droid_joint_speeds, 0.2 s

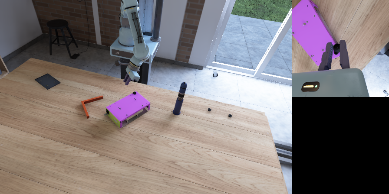R joints -13 42 19 115 -83 50 -54, 531 142 152, 30 -36 -88, -78 -63 -1, 18. Torso joints 567. Base. Camera 1325 427 825, -71 -14 -69, -26 96 7

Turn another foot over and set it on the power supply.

[-0.96, 0.31, -0.50, -0.29, -0.80, 0.69, 0.41, 0.82, 0.000, 0.000, 0.000, 0.00]
